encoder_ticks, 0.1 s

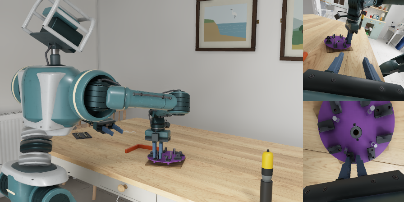R joints 82 29 -101 89 -97 75 37, 480 -119 48, -1 0 -100, 41 -91 0, 16. L joints 45 55 -64 90 146 -57 85, 448 136 124, 0 -97 -26, -100 0 1, 54. Torso joints 364. Base. Camera -727 -1207 543, 72 68 -14, 68 -73 0
2982,2379,897,3063,949,2906,2474,16,2563,2678,1316,3073,3707,1403,3017,54,364,0,0,2048

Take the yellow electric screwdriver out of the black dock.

2989,2382,901,3069,954,2914,2476,22,2563,2678,1316,3073,3707,1404,3017,54,364,0,0,2048
